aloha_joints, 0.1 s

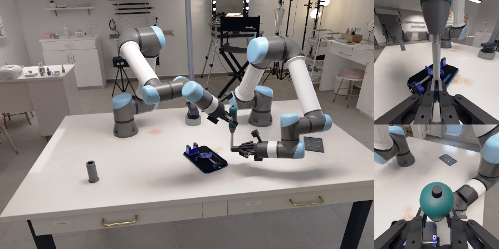R joints 23 22 91 110 42 -94, 502 107 238, -32 68 -66, 90 43 1, 35. L joints -5 36 99 62 37 15, 509 135 94, -49 -85 -19, -86 50 0, 4. Camera 1625 -211 785, -89 9 -44, 12 99 -3
[-0.094, 0.623, 1.727, 1.090, 0.647, 0.254, 0.04, 0.398, 0.385, 1.592, 1.929, 0.726, -1.638, 0.41]

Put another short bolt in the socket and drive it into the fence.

[-0.095, 0.623, 1.722, 1.079, 0.647, 0.248, 0.00, 0.401, 0.381, 1.591, 1.929, 0.734, -1.627, 0.29]
